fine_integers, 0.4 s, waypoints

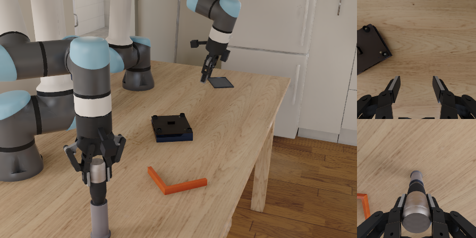R 443 -595 168, 0 -1 -100, -64 -77 0, 37. L 455 194 170, -28 5 -96, -1 100 6, 60. Camera 890 -1310 658, -31 86 -39, 94 35 2
44274,-59458,16758,29479,-10730,59,3726,45461,19389,17030,301,-28619,-778,6005

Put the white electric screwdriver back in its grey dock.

44344,-59645,16758,29464,-10727,146,6870,45417,19314,17001,281,-28572,-728,6006
